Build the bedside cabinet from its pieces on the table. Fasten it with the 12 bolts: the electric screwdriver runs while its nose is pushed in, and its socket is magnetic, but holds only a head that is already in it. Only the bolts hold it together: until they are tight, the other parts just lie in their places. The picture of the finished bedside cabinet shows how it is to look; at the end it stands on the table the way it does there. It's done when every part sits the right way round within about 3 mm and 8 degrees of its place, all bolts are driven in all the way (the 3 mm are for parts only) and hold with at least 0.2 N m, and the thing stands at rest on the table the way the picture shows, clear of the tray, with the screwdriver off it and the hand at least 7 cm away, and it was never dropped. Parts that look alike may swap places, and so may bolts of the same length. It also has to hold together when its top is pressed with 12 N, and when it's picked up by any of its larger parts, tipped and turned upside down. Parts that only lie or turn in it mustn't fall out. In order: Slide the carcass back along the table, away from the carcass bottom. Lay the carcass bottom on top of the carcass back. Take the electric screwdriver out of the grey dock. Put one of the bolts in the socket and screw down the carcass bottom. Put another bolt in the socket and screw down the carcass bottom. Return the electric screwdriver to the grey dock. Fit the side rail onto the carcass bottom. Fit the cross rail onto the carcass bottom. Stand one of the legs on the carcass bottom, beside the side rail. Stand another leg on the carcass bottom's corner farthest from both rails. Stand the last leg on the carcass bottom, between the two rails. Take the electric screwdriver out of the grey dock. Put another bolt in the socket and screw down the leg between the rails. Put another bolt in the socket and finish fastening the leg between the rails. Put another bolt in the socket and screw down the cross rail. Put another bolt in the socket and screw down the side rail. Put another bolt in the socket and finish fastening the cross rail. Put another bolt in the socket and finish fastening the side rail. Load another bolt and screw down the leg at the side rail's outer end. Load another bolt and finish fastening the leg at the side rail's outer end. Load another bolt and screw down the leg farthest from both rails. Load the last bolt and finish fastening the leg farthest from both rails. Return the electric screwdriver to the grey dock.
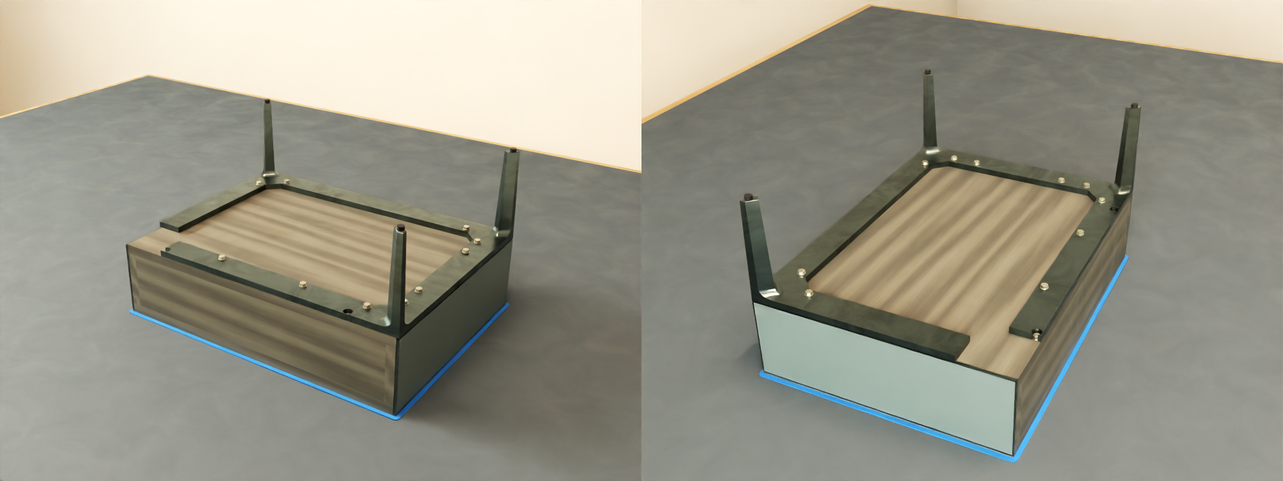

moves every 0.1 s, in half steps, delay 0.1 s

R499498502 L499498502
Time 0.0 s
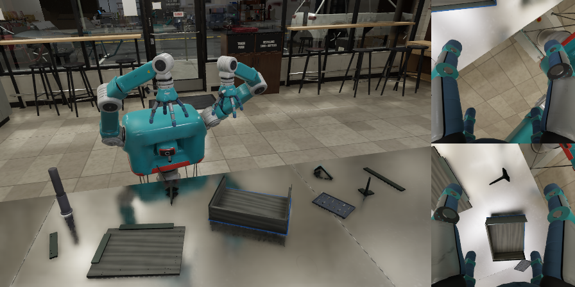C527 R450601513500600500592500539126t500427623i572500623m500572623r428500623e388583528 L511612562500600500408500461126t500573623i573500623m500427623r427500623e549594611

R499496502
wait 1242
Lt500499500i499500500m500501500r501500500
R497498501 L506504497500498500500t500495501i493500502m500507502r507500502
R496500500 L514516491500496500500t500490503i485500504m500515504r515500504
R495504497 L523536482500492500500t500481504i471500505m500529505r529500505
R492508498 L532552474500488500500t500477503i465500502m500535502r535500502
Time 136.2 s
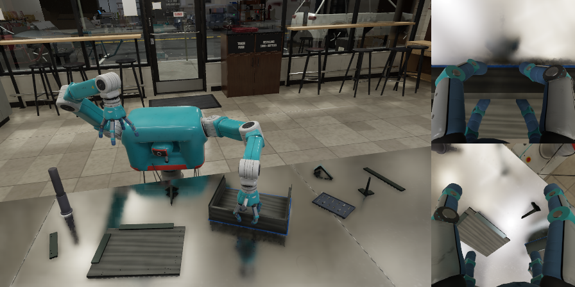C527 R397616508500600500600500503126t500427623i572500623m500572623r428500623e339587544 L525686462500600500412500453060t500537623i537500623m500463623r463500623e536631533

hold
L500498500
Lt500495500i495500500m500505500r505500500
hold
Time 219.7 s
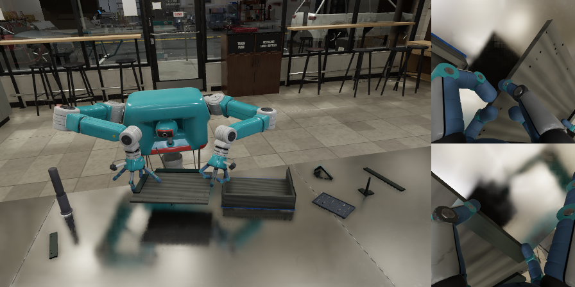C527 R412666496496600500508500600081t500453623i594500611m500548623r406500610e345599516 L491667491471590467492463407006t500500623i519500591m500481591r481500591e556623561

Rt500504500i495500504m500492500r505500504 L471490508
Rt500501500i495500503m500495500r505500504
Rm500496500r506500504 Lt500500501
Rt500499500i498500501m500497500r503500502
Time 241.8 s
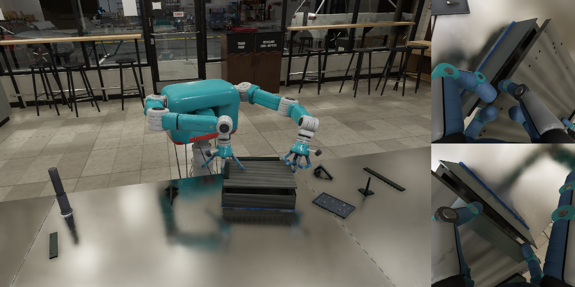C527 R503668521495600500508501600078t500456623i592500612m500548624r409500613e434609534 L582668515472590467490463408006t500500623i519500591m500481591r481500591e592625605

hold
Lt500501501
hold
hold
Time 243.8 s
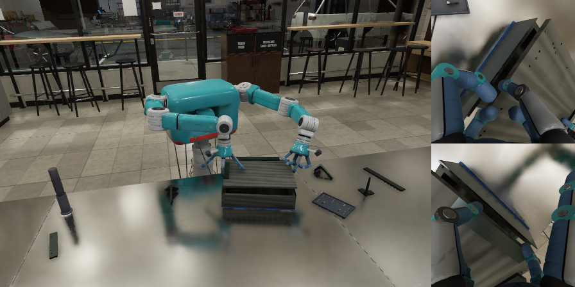C527 R503668521495600500508501600078t500456623i592500612m500548624r409500613e434609534 L582668515472590467490463408006t500500623i519500591m500481591r481500591e592625605

hold
Lt500502501
hold
hold
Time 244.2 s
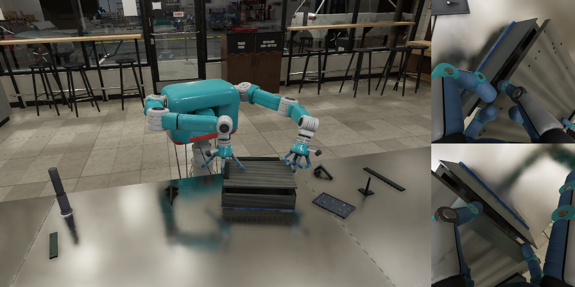C527 R503668521495600500508501600078t500457623i592500612m500548624r409500613e434609534 L582668515472590467490463408005t500499623i519500591m500481591r481500591e592625605

hold
Lt500503501
hold
hold
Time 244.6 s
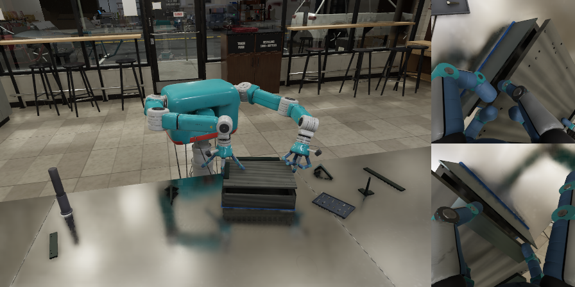C527 R503668521495600500508501600078t500456623i592500612m500548624r409500613e434609534 L582668515472590467490463408005t500499623i519500591m500481591r481500591e592625605

hold
hold
R525488500 L458494498
R523492499 L458498498t500502501
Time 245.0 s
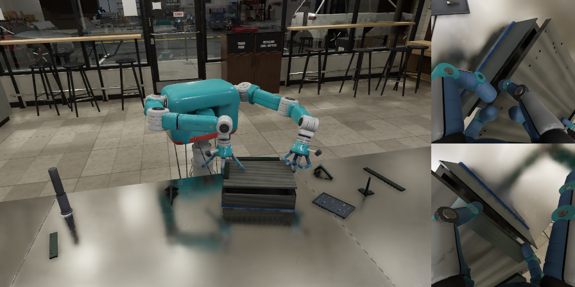C527 R503668521495600500509501600078t500456623i592500612m500548624r409500613e434609534 L582668515472590467490463408006t500500623i519500591m500481591r481500591e592625605

R523496499 L459502497498508508500
R523502499496508491500 L460508495
R523504499495508493500 L461510493498508508500
R523504499 L459512492498510508500
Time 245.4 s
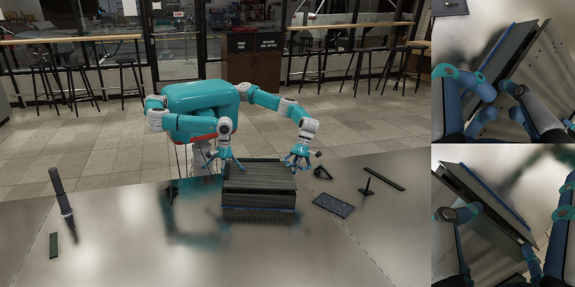C527 R504670520496600499509502600078t500456623i592500612m500548624r409500613e434611534 L582670514471590466490462408007t500501623i519500591m500481591r481500591e591627604

R524502501497508494500 L460508495
R524498501 L459504497498508508500
R523492499 L460500499t500501500
R523490499
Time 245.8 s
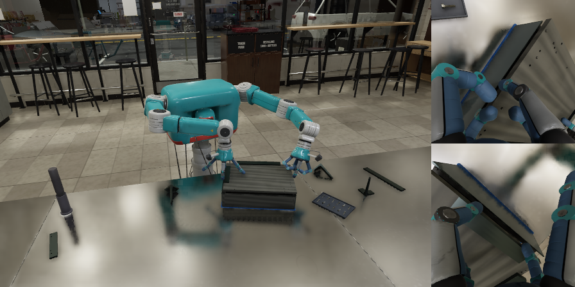C527 R504672520495600498511502599078t500456623i592500612m500548624r409500613e435612534 L582673513470589466489461409007t500501623i519500591m500481591r481500591e590628603

hold
hold
hold
hold
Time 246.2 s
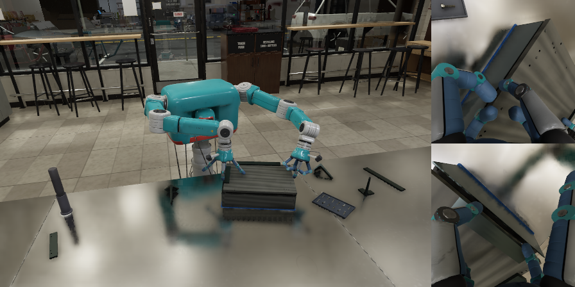C527 R504673520495600498510502599079t500456623i592500612m500548624r409500613e435612534 L582673513470589465489461409007t500501623i519500591m500481591r481500591e590628604

Lt500500501
hold
hold
hold
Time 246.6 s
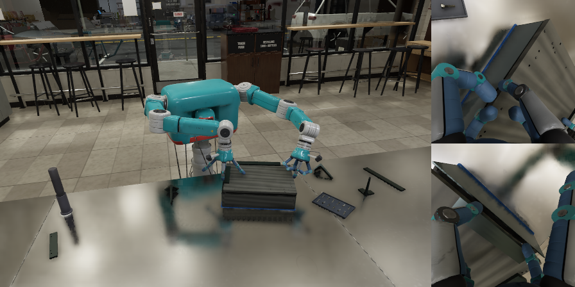C527 R504673520495600498510502599079t500456623i592500612m500549624r409500613e435612534 L582673513470589465489461409006t500500623i519500591m500481591r481500591e590628604

hold
Lt500502501
hold
hold
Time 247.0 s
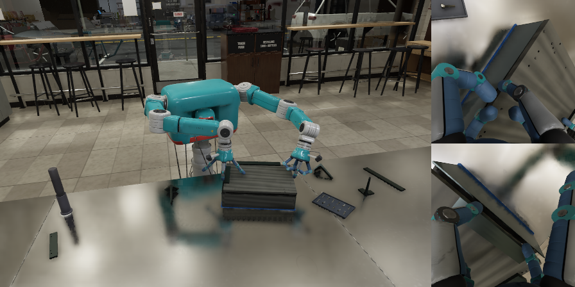C527 R504673520495600498510502599079t500456623i592500612m500549624r409500613e435612534 L582674513470589465489461409005t500499623i519500591m500481591r481500591e590628604

hold
Lt500502501
hold
hold
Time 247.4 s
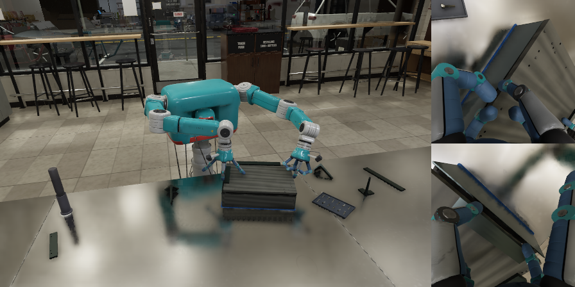C527 R504673520495600498510502599079t500456623i592500612m500549624r409500613e435612534 L582674513470589465489461409006t500500623i519500591m500481591r481500591e590628604

hold
hold
hold
Lt500502501
hold
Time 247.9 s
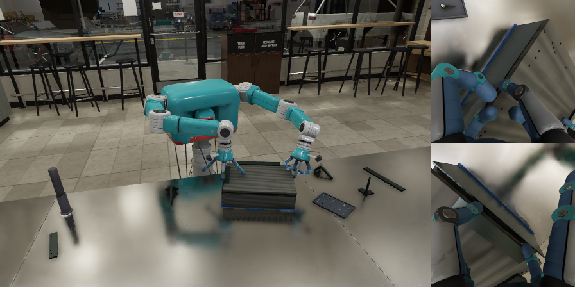C527 R504673520495600498510502599079t500456623i592500612m500549624r409500613e435612534 L582674513470589465489461409006t500500623i519500591m500481591r481500591e590628604

hold
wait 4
Lt500501501
hold
hold
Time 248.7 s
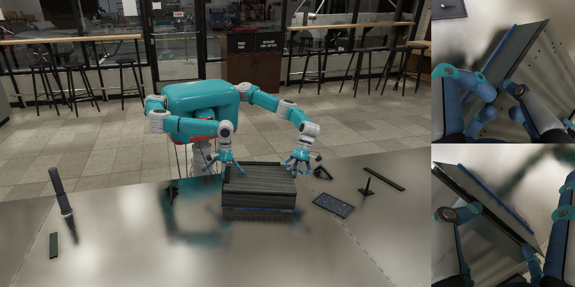C527 R504673520495600498510502599079t500456623i592500612m500549624r409500613e435612534 L582674513470589465489461409006t500500623i519500591m500481591r481500591e590628604

hold
hold
hold
hold
hold
hold
hold
Lt500502501
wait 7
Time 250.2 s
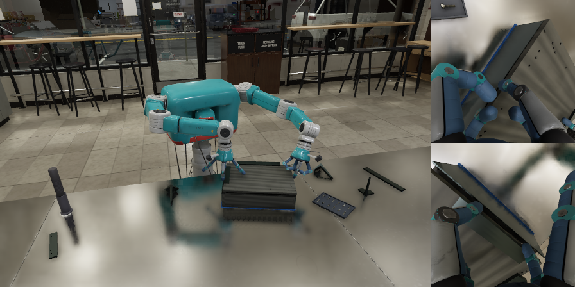C527 R504673520495600498510502599079t500456623i592500612m500549624r409500613e435612534 L582674513470589465489461409006t500500623i519500591m500481591r481500591e590628604

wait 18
R520488501 L464492499
R515490501496506491500 L471494499
R511492501 L476496499
R509492500 L481494497498506504500
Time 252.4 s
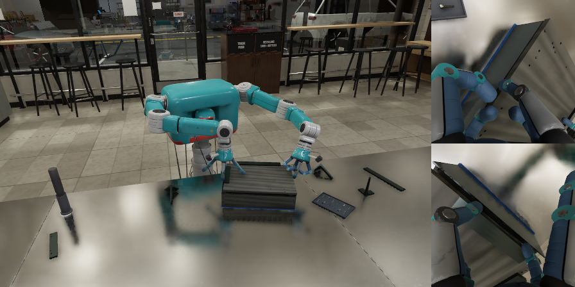C527 R504673520496600497511503599079t500456623i592500612m500548624r409500613e435612534 L582674513469589466488461409006t500500623i519500591m500481591r481500591e589628603

R510494503497506494500 L483494498
R509498500497504494500e500496500 L482494500496504503500t500501500
R507498499 L479496501
R507498499497504494500 L481494501499502502500
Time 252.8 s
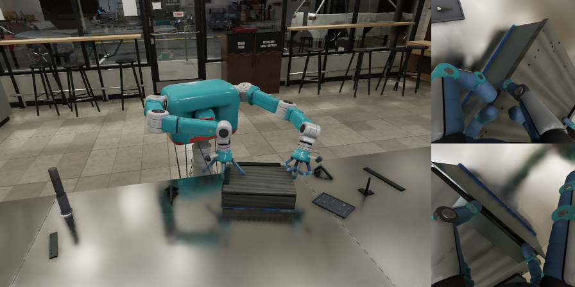C527 R504674520498600496511504599080t500454623i592500612m500548624r409500613e433612533 L582674512469588465487459410007t500501623i519500591m500481591r481500591e589629603

R506496501 L478492502
R504494502 L476494503
R504492502 L476496503
R504492500 L477496501
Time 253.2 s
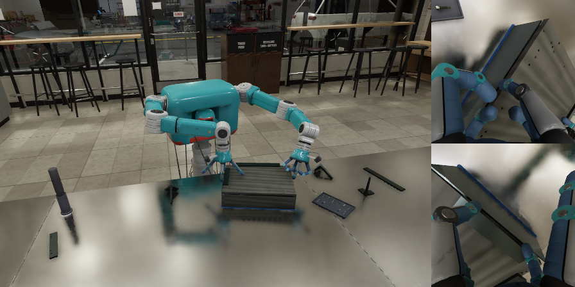C527 R503675520499600495512505599081t500454623i592500612m500548624r409500613e432612533 L581674512470588464487459410007t500501623i519500591m500481591r481500591e589629603

R504492500 L477494501t500500501
Lt500500501
R506496501t500499500i504500496m500499500r495500496 Lt500501501
Rm500499499
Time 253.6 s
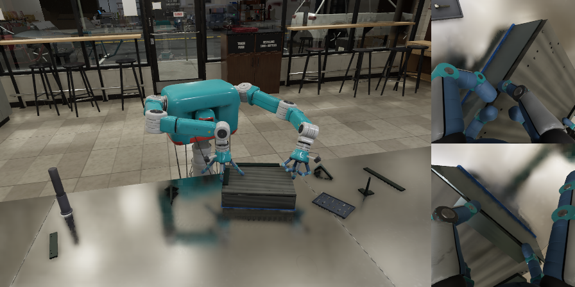C527 R503675520499600495511505599082t500453623i592500612m500548624r408500613e431612533 L581675512470588464487459409005t500498623i519500591m500481591r481500591e590629603

Rt500499500
R506492501 Lt500503501
hold
R507490499m500499500r499500499
Lt500503502
Rm500498500 Lt500503502
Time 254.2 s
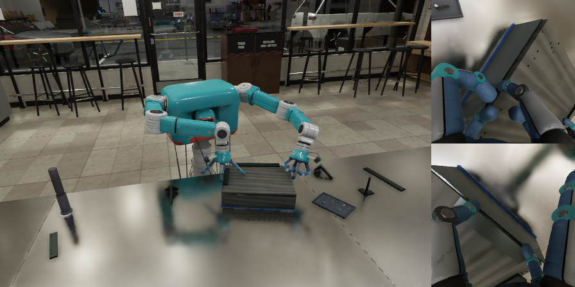C527 R503675520499600495511505599083t500453623i592500612m500549623r405500609e432612533 L581675512470588465487459409005t500499623i519500591m500481591r481500591e590629603

R506492501 Lt500503502
R504492500m500497500
R502490501
R497490501 Lt500504502
R496492500m500497500
R491492500
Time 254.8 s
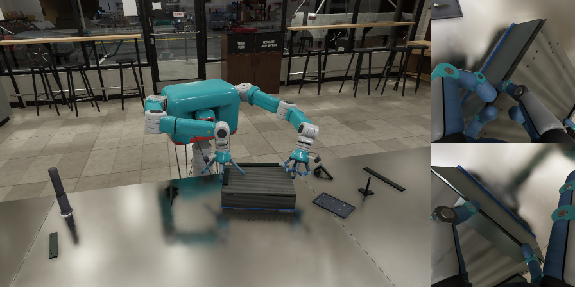C527 R502674520500600495512505599082t500453623i592500612m500548623r405500610e430612533 L581675513469588465487459409004t500498622i519500591m500481591r481500591e590629603

R486494502 Lt500505503
R485496503m500501500 L479490501
R486496502500500500500 Lt500506503
R490496502
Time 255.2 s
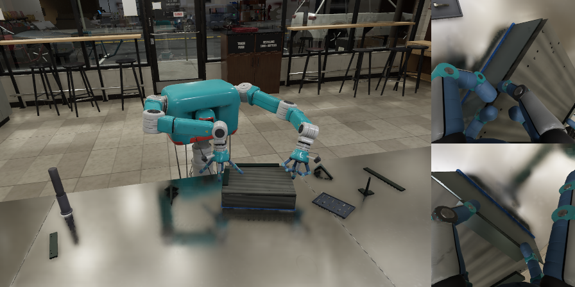C527 R500674520500600495513505599080t500453623i592500612m500546623r405500610e428612532 L581675513469588465487460409005t500498622i519500591m500481591r481500591e590629604

R492496503 Lt500506503
hold
hold
R496498503
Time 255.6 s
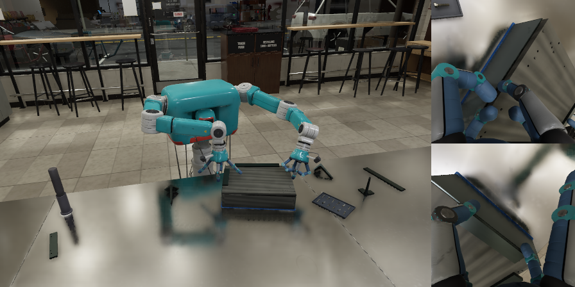C527 R499674520500600495513505599081t500453623i592500612m500547623r405500610e427611532 L581675513469588465487460409005t500499622i519500591m500481591r481500591e590629604

Lt500506504
Lt500507504
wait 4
Lt500508504
L480494499
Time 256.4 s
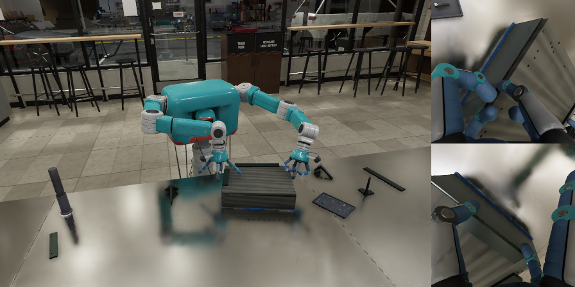C527 R499674520500600495513505599081t500453623i592500612m500547623r405500610e427612532 L581675513469588465487460409005t500499623i519500591m500481591r481500591e590629604

L479496498
L479498498t500509504
hold
L479496498
